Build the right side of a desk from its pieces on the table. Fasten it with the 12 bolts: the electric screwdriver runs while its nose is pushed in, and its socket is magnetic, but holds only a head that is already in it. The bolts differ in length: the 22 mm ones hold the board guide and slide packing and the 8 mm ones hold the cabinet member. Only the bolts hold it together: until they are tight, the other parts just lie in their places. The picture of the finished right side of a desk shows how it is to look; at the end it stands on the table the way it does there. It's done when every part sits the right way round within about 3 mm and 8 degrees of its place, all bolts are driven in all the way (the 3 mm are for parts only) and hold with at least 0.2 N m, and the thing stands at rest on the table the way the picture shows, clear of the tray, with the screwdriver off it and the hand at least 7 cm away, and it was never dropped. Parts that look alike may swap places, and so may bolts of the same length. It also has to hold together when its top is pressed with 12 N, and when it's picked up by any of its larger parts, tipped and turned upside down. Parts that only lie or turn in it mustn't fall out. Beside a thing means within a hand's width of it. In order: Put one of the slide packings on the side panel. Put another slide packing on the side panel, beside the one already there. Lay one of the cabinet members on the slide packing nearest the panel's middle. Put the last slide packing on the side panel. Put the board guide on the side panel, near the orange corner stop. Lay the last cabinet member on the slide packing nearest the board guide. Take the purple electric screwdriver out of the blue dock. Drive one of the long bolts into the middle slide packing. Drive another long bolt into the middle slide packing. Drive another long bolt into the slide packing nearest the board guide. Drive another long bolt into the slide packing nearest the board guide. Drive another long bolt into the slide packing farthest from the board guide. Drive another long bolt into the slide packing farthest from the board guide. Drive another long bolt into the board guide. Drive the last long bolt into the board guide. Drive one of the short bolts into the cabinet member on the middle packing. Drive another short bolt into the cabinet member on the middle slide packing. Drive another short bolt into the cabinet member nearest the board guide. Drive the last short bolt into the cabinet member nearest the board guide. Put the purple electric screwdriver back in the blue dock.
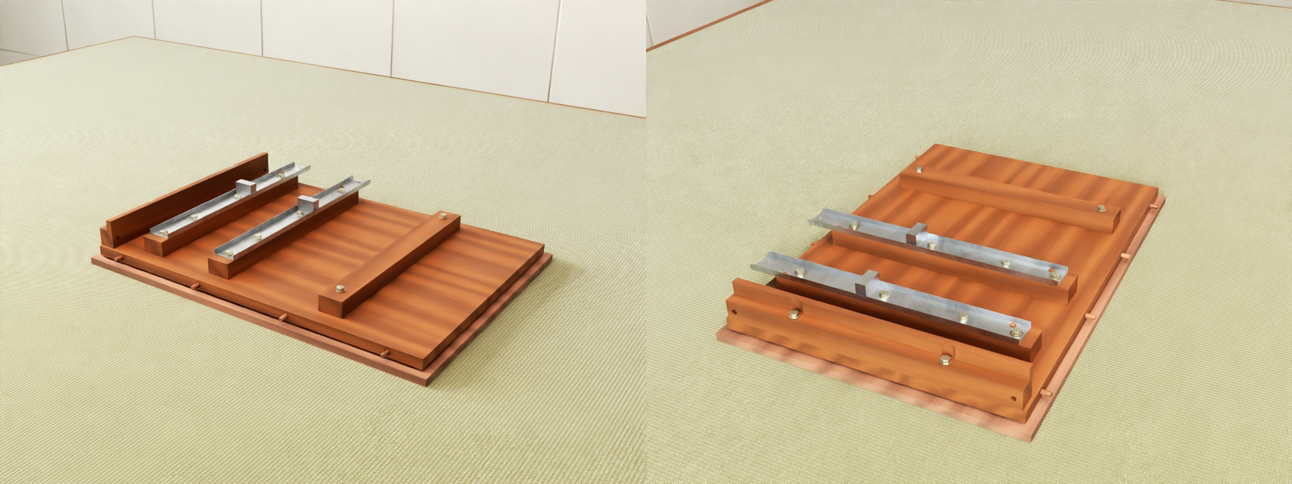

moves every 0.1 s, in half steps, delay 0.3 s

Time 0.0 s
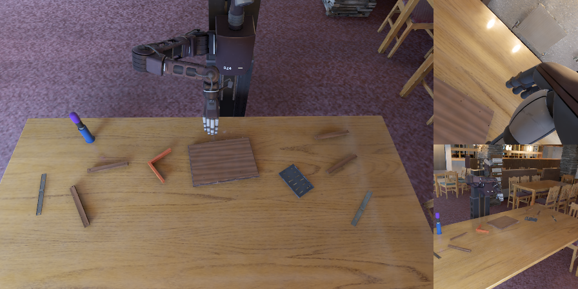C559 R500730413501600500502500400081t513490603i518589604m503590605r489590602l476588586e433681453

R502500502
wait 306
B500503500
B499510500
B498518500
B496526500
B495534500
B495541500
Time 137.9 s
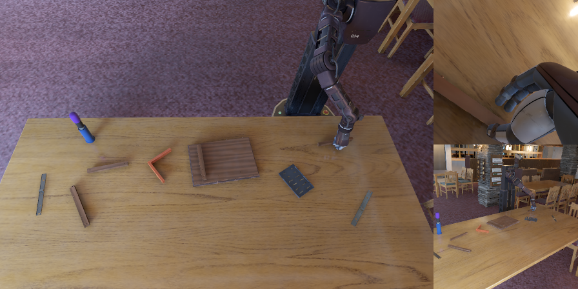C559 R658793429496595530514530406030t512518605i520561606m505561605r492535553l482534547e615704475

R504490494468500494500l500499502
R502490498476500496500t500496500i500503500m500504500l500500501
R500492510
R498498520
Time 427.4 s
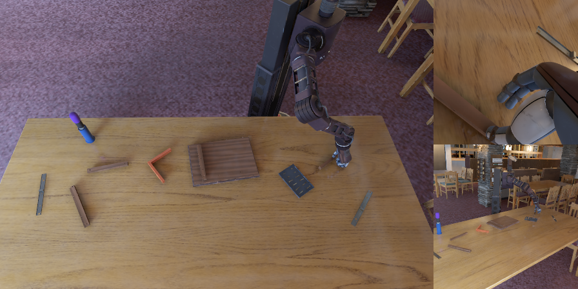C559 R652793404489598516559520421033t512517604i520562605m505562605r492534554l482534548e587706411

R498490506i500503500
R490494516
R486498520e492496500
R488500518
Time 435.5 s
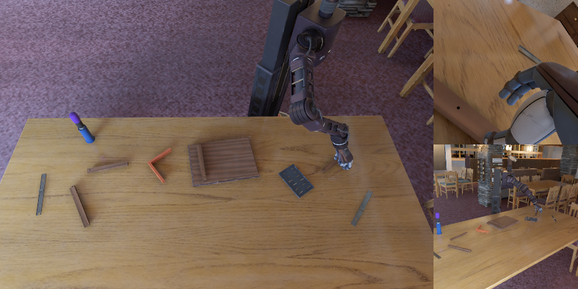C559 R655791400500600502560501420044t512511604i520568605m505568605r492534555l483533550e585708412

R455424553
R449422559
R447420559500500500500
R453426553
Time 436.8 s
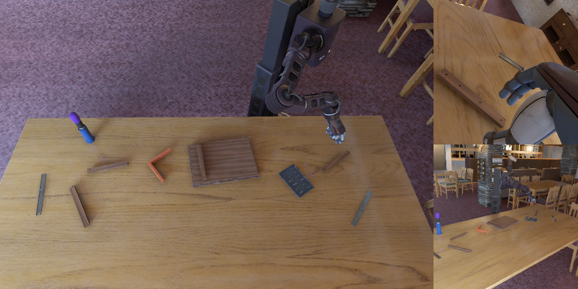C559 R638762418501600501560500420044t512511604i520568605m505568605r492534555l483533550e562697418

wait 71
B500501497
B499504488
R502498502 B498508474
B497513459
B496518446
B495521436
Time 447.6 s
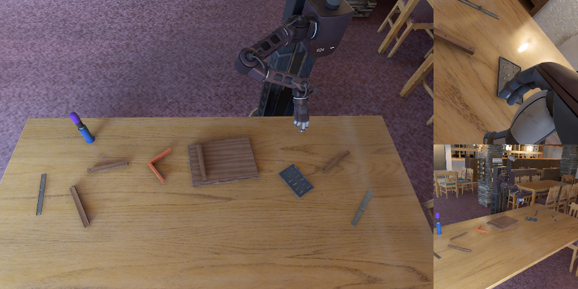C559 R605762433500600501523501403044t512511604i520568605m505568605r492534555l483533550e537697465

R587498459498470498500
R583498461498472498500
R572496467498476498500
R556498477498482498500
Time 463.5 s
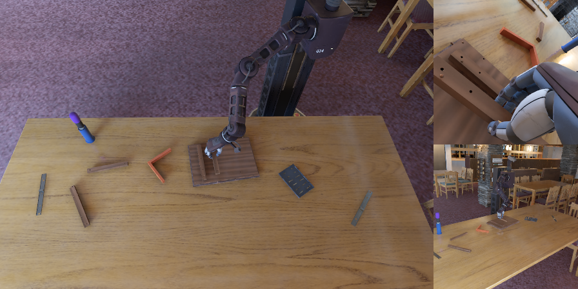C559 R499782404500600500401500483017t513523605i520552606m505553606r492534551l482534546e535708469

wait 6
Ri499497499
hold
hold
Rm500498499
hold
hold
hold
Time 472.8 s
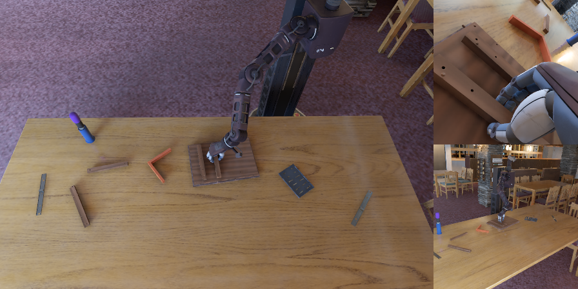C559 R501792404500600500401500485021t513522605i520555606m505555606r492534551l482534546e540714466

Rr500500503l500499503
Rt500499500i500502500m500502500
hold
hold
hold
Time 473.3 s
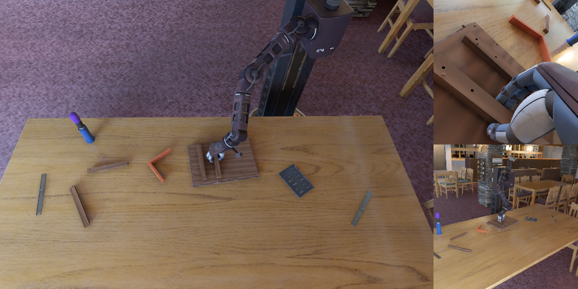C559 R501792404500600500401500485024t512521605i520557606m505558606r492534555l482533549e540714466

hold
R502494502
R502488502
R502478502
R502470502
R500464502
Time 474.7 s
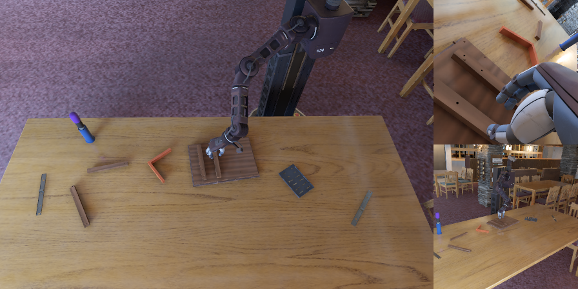C559 R501781404500600500401500485031t512518605i520561606m505561606r492534555l482533550e535707469

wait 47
Rt500502500i500499500m500499500
R502502502t501507499i500496499m500496499r500500499l500500499
R502508502t501513498i499494499m500494498r500500497l500500498
R502514502t502523495i499488498m500489497
R502516502498498498500t502523494i499488498m500488497r500500498l501500498
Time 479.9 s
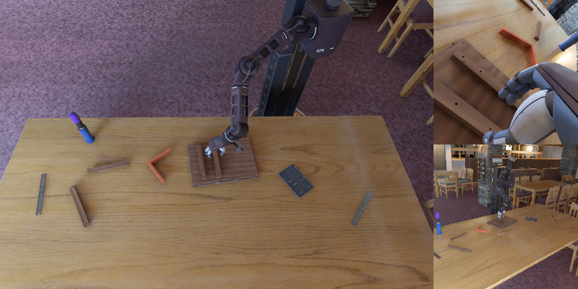C559 R501781404500600500401500485042t512512604i520567606m505567606r492534555l482533550e534707469

R504516502t502520493i499488497m500488497r500500498l501500498
R504512502t498486504i501505502m500504503r500500502l500500502
Rr500500503
hold
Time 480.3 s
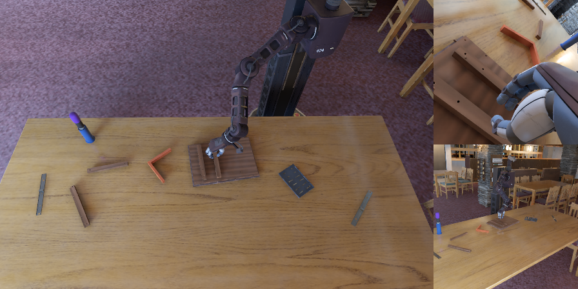C559 R501784404501600499401501484000t515539598i519551603m505552602r492534552l483533547e535708469

Rl500500501
hold
hold
Rt500499500
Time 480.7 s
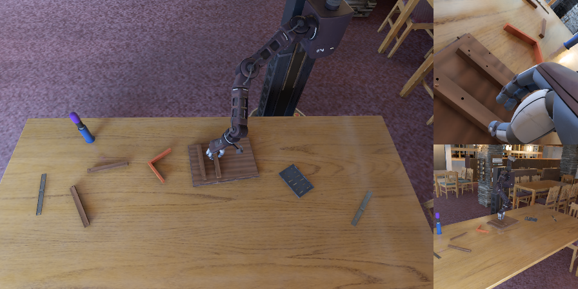C559 R502785404501600499401501484027t512520604i520560606m505559606r492534555l482533550e536709469

R500500502
R500502502
R502506502
R502508502
R502510502
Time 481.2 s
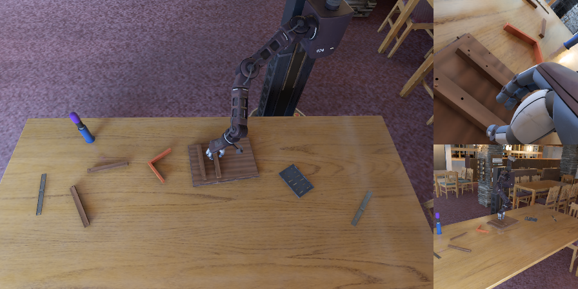C559 R502785404501600499401501484028t512519604i520560606m505560606r492534555l482533550e536709469

R502510502
R502510502
R502510502
R502508502
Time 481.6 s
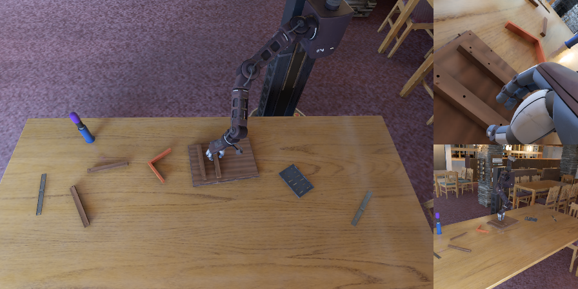C559 R502787404501600499401501484028t512519604i520560606m505560606r492534555l482533550e537710468

R502508500
R502508500
R502508502
R502508502
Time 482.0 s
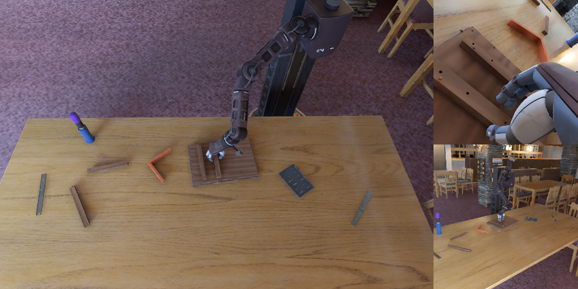C559 R502790404501600499401501484028t512519604i520560606m505560606r492534555l482533550e538712467

hold
R502502502
hold
hold
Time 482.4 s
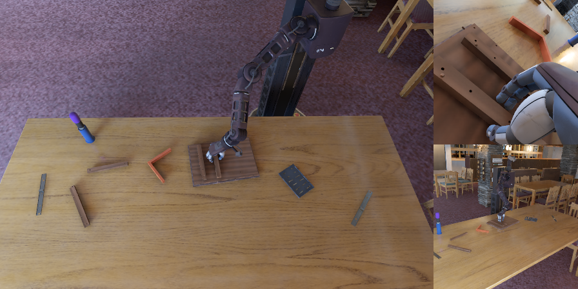C559 R502791404501600499401501484028t512519604i520560606m505560606r492534555l482533550e539713467

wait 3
R502500502
R502502502
R502506502
R502506502
R502502502
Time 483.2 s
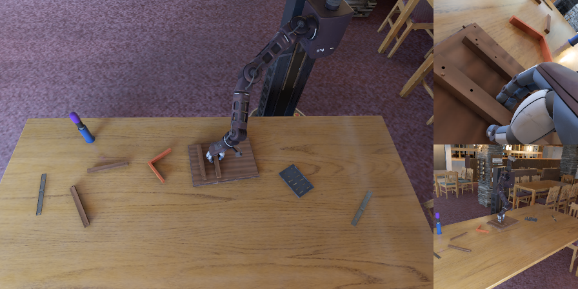C559 R502792404501600499401501484028t512519604i520560606m505560606r492534555l482533550e539713467

R502498502
hold
Ri500500499
hold
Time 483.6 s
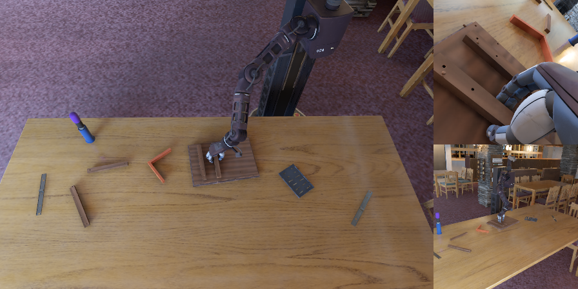C559 R502792404501600499401501484028t512519604i520560606m505560605r492534555l482533550e539714466

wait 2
Rt500505500i500497501m500495500
hold
Ri500496500m500494500
Rt500504500i500494500m500494500
Rt500504500i500494500m500497500
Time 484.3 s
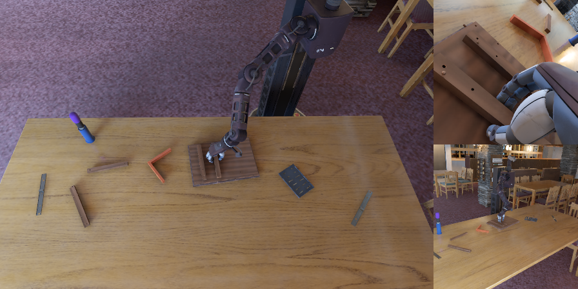C559 R501792404501600499401501484024t512521604i520558605m505557606r492534555l482533550e539714466

Rt500499500i500495500m500500499
Rt501503499i500498499m500497499
Rt501506499i499498499m500496499r500500499l500500499
Rr500500498l500500498
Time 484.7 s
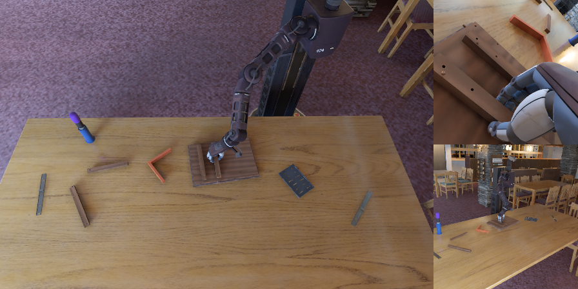C559 R501792404501600499401501484018t512523605i520553606m505553606r492534555l482533550e539714466

Rt500506499
Rr500500498l500500498
Rr499500498
Rl500501499
Rl500501499
Rr500501499
hold
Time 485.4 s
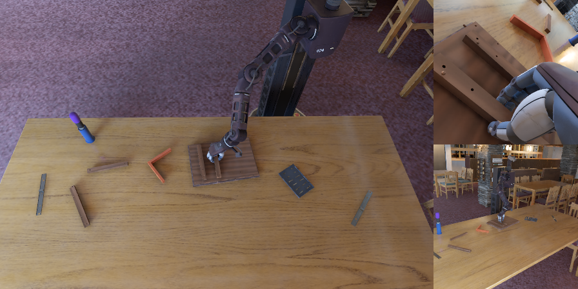C559 R502792404501600499401501484017t512523605i520553606m506553606r491535551l482534546e539714466

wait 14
Rm500496498
hold
hold
hold
hold
hold
hold
R502498502
R502494502
R502492502
Rm499497499
R500496500500498500500
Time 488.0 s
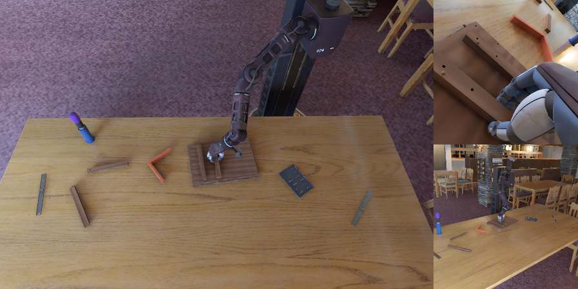C559 R502792404501600499401501484017t512523605i520553606m506552605r491535551l482534546e539714467

R500496500
R500498500500496500500
R500500502
R500502502
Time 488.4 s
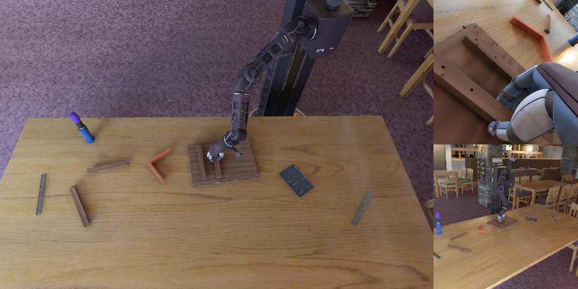C559 R501792404501600499401501483017t512523605i520553606m505553605r491535551l482534546e539713467

R502504502
Rt499505499
R504502502
hold
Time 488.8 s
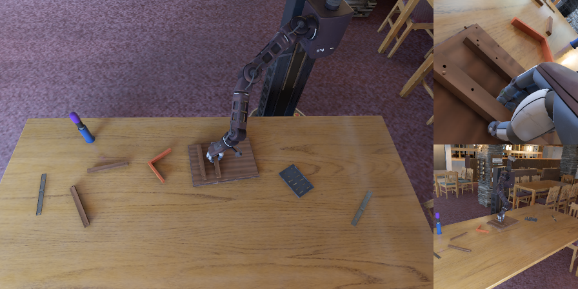C559 R501792404501600499402501482017t512523605i520553606m505553605r491535551l482534546e539714467

R502500504
R502498502
hold
hold
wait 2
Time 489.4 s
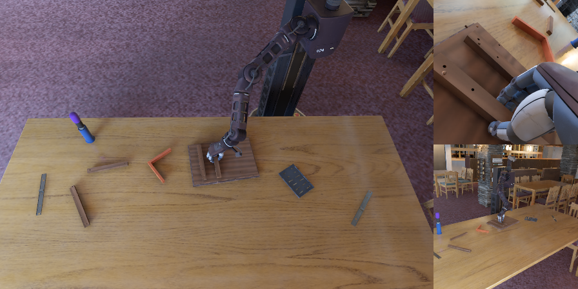C559 R501792404501600499402501482017t512524605i520553606m505553606r491535551l482534546e539714467

hold
hold
hold
hold
hold
hold
hold
hold
hold
hold
Rt500505499
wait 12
R504500502t500504499i500499500m500497499
Rt500501500m500499500
Rt500499500i500501500m500501500
Rt500497500i500502500m500503500
Ri500502500m500502500
hold
Rt500497500i500503500m500502500
Rt500497500i500503500m500503500
R502502500t500497500i500503500
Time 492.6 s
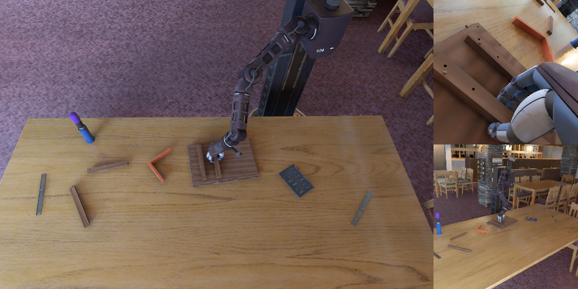C559 R501792404501600499402501482021t512521605i520555606m505555606r491535551l482534546e539714467

Rm500502500
Rt501497500i500504500m500504500r500499501l500500501
Rt501498500i500504500r500499503l500499502
R502500502r500499504l500499503
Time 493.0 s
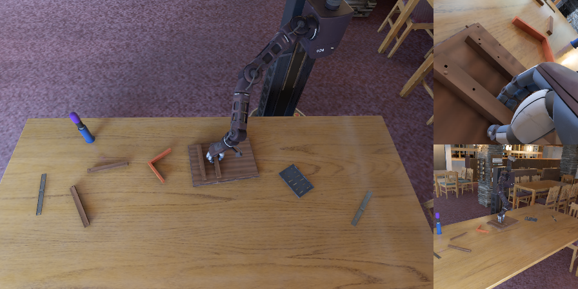C559 R502792404501600499402501482025t511520604i520557605m505557605r491535551l482534546e539714466

R502498502t502499500
R502492502l500500502
R502482502t501504500i500499500m500499500
R502472502t500509498i500495499m500496499r500500499l500500499
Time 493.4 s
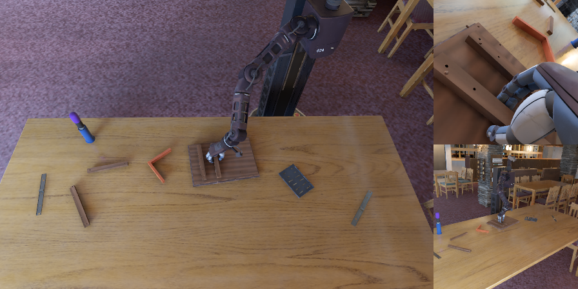C559 R502792404501600499402501482029t512518604i519560605m505560605r491534555l482533549e539714467

R500466502t500514497i500493499m500493498r500500497l501500498
R500464502t499497500i501500500m501500500r500500501l500500501
R502468502i500503501m500502501
R502470502t500492502m500503501r500500502l500500501
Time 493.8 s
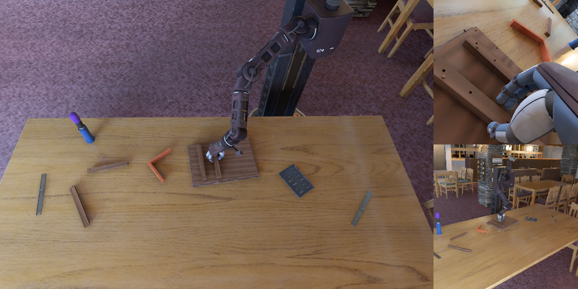C559 R502788404501600499402501482017t513527603i520556605m505557604r491534554l482533549e537711468

R502476502t500497501
R502482500t500492500i500507500m500508500
R502488502t500491500i500508500m500509500
Ri500507500
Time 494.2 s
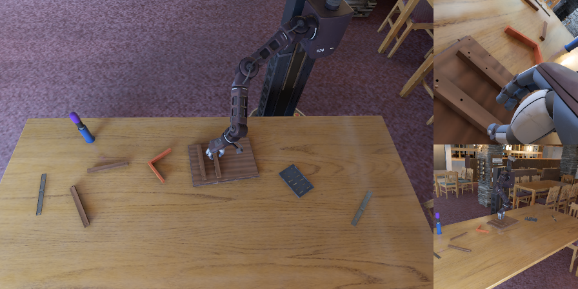C559 R501783404501600499402501482027t513520604i520559606m505559605r491534555l482533550e534708470

R502496502
hold
hold
hold
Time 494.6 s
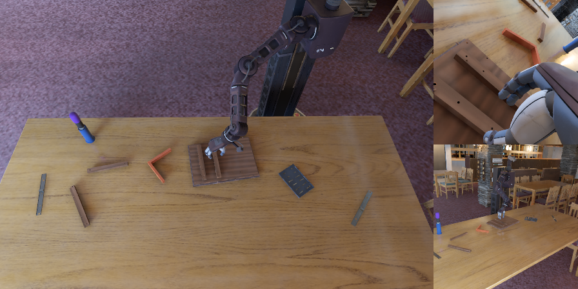C559 R501781404501600499402501482044t512511604i520568606m505568605r491534555l482533550e534707470

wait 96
R502494502
R502480502e502482496
R502462502e504464496
R502448500e504450496
R502442502e502444498
R502440502e502442498
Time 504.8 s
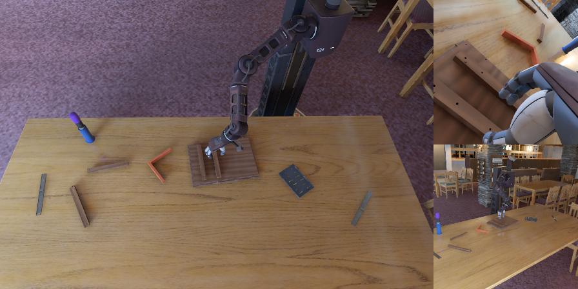C559 R501778404501600499402501482044t512511604i520568606m505568605r491534555l482533550e534704470

R502444502e502446498
R502456502e504460498
R502476502
hold
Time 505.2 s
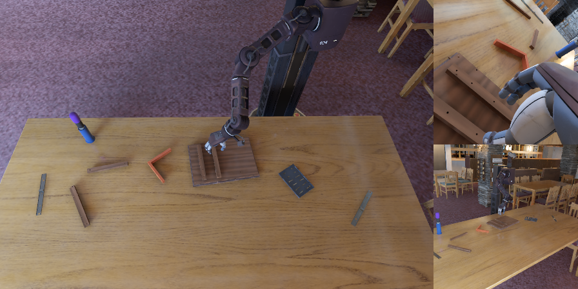C559 R501767404501600499402501482044t512511604i520568606m505568605r491534555l482533550e534692470

hold
hold
hold
hold
